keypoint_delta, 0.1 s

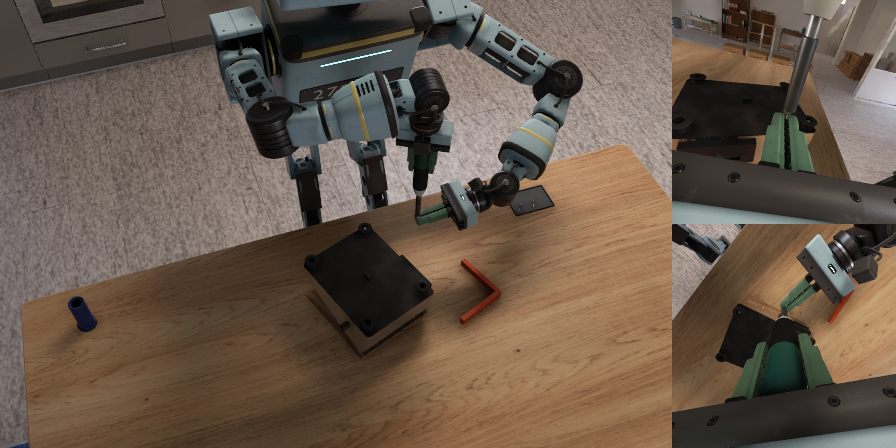R 157 1156 1067, 1 100 0, 98 -1 -22, 33. L 168 1341 1069, -94 14 -30, -30 0 95, 3. Base. Camera 2300, -2 79 62, 100 2 0

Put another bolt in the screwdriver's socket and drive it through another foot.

R500507500532499493468499507 L500498500501499495498499504
